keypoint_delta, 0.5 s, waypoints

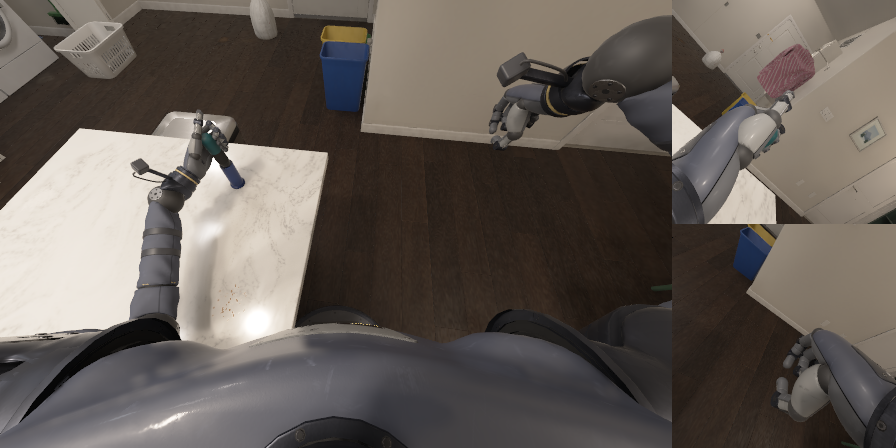R 318 324 365, 1 100 0, 18 0 98, 6, tips 18 32 106, 18 62 108, 6 44 74, -10 41 66, -21 39 60. L -278 412 473, 92 -12 37, 38 10 -92, 0, tips 66 -95 80, 23 -56 85, 5 -52 85, -12 -52 84, -30 -57 84. Base. Camera 598, 0 89 46, 100 0 0

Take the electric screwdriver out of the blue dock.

R499500500500500495501500504i500500500m500500500r500499500l500500500 L501500505499499503499499503t499499500i499502497m500502496r500502497l500502498 B500500500
